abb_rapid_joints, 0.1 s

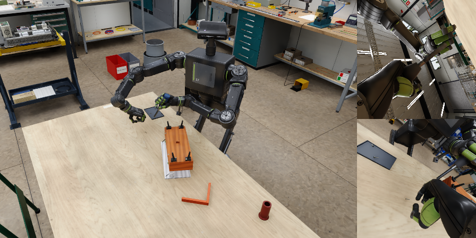R joints 77 37 -82 58 116 -103 -116, 485 -244 86, -3 3 -100, -76 65 4, 2, tips 18 35 106, 18 59 108, 7 44 74, -10 40 66, -22 39 59. L joints 61 14 -95 116 -45 -71 15, 466 -105 241, 100 7 7, -5 95 -31, 0, tips 16 -43 124, 17 -52 123, 6 -42 78, -10 -38 74, -23 -36 72. Torso joints 367. Base. Camera 1591 721 1103, -71 -43 -56, -53 85 2
T_ROB_R: MoveAbsJ [76.8,36.6,-81.7,58.5,115.8,-103.1,-115.7], vmax, fine, tool0;
T_ROB_R: g_MoveTo 1.8;
T_ROB_R: Set_thumb [17.8,34.6,106.2];
T_ROB_R: Set_index [18.2,59.0,107.8];
T_ROB_R: Set_middle [6.6,43.6,73.9];
T_ROB_R: Set_ring [-9.8,40.5,66.3];
T_ROB_R: Set_little [-21.5,39.0,59.3];
T_ROB_L: MoveAbsJ [60.8,13.9,-94.9,116.1,-45.1,-70.8,15.0], vmax, fine, tool0;
T_ROB_L: g_MoveTo 0.0;
T_ROB_L: Set_thumb [15.8,-42.5,123.9];
T_ROB_L: Set_index [17.0,-52.4,122.9];
T_ROB_L: Set_middle [5.9,-42.4,77.9];
T_ROB_L: Set_ring [-9.6,-38.4,74.3];
T_ROB_L: Set_little [-22.5,-36.5,71.7];
Set_torso [367.4];
Set_base [0.0,0.0,0.0];

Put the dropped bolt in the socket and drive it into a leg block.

T_ROB_R: MoveAbsJ [76.3,33.0,-83.1,58.7,112.2,-106.7,-123.6], vmax, fine, tool0;
T_ROB_R: g_MoveTo 2.0;
T_ROB_R: Set_thumb [17.9,34.5,106.1];
T_ROB_R: Set_index [18.2,59.3,107.6];
T_ROB_R: Set_middle [6.6,43.6,73.7];
T_ROB_R: Set_ring [-9.8,40.5,66.0];
T_ROB_R: Set_little [-21.4,39.0,58.7];
T_ROB_L: MoveAbsJ [60.8,13.9,-94.7,116.3,-44.6,-70.9,14.8], vmax, fine, tool0;
T_ROB_L: Set_thumb [18.0,-56.8,117.9];
T_ROB_L: Set_index [18.8,-40.9,117.8];
T_ROB_L: Set_middle [5.9,-43.3,73.9];
T_ROB_L: Set_ring [-9.7,-40.5,65.8];
T_ROB_L: Set_little [-20.7,-38.8,59.6];
Set_base [0.0,0.3,0.0];
